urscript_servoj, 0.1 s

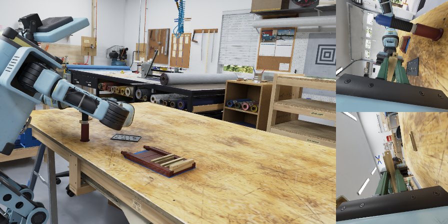R joints 89 41 -79 99 -15 34 -12, 494 -4 155, -1 100 0, 0 0 -100, 18. L joints 72 43 -61 109 141 -34 7, 446 10 155, 0 -100 0, 0 0 -100, 18. Torso joints 366. Base. Camera -291 -1409 447, 67 72 -19, 74 -67 6
servoj([1.5467, 0.7235, -1.3817, 1.7237, -0.2535, 0.6012, -0.2095]) # right
rq_move(213) # right
servoj([1.2516, 0.7552, -1.0668, 1.9103, 2.4605, -0.5853, 0.1136]) # left
rq_move(213) # left
set_torso([0.366])
set_base([0.000, 0.000, 0.0000])

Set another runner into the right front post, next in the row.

servoj([1.5472, 0.7236, -1.3828, 1.7236, -0.2548, 0.6006, -0.2094]) # right
rq_move(255) # right
rq_move(176) # left
